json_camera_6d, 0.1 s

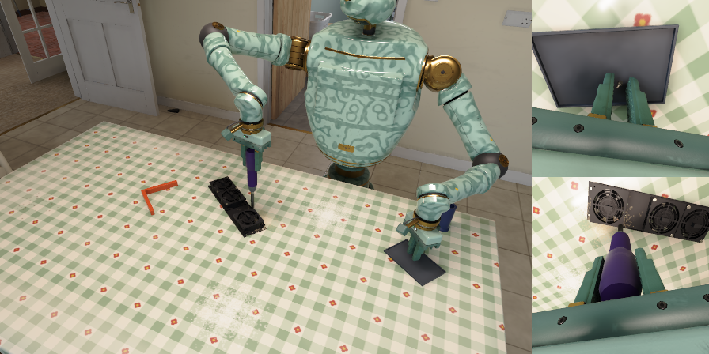R -43 -39 1115, -1 82 58, -80 -36 49, 37. L 438 226 1075, 0 81 58, -23 -57 79, 17. Base. Camera 821, 1 -81 -58
{"right": {"position": [-0.043, -0.039, 1.115], "rotation": [-0.605, 0.454, -0.654, -0.796, -0.357, 0.489], "gripper": 0.037}, "left": {"position": [0.438, 0.226, 1.075], "rotation": [-0.973, 0.134, -0.188, -0.230, -0.569, 0.789], "gripper": 0.017}, "base": [0.000, 0.000, 0.000]}

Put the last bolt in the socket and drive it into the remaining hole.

{"right": {"position": [-0.043, -0.037, 1.116], "rotation": [-0.605, 0.453, -0.655, -0.796, -0.354, 0.490], "gripper": 0.027}, "left": {"position": [0.438, 0.226, 1.075], "rotation": [-0.973, 0.133, -0.189, -0.231, -0.569, 0.789], "gripper": 0.014}, "base": [0.000, 0.000, 0.000]}
